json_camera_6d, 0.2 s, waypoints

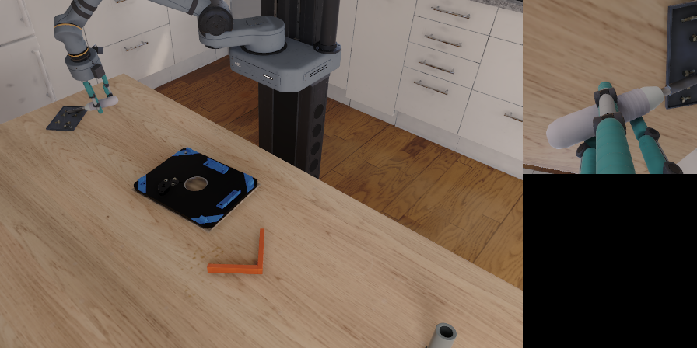R -550 -244 1599, 7 63 78, -89 39 -24, 45. Base. Camera 1651, 0 -77 -64
{"arm": {"position": [-0.550, -0.244, 1.599], "rotation": [0.453, 0.672, -0.586, -0.889, 0.393, -0.236], "gripper": 0.045}, "base": [0.000, 0.000, 0.000]}

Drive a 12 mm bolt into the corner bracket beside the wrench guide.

{"arm": {"position": [-0.550, -0.245, 1.598], "rotation": [0.452, 0.672, -0.586, -0.889, 0.392, -0.237], "gripper": 0.030}, "base": [0.000, 0.000, 0.000]}
